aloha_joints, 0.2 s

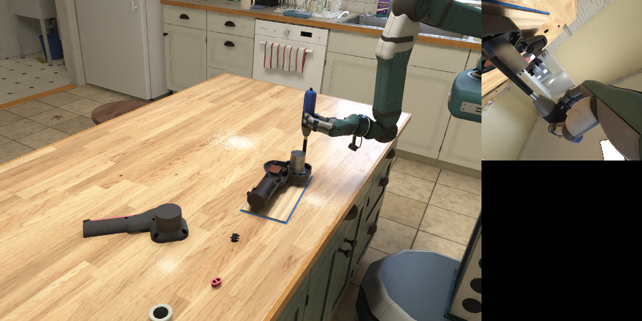R joints -44 67 120 -110 -92, 481 363 203, 97 11 20, -13 98 12, 26, tips 15 25 124, 24 65 125, 7 67 125. Torso joints 698. Base. Camera 85 1429 653, 44 -76 -47, -85 -52 4
[-0.773, 1.164, 2.087, -1.912, -1.601, 0.27, 0.015, 0.025, 0.124, 0.024, 0.065, 0.125, 0.007, 0.067, 0.125, 0.698, 0.000, 0.000, 0.000]

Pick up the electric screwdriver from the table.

[-0.774, 1.179, 2.072, -1.940, -1.596, 0.12, 0.025, 0.057, 0.112, 0.022, 0.051, 0.121, 0.006, 0.052, 0.119, 0.698, 0.000, 0.000, 0.000]
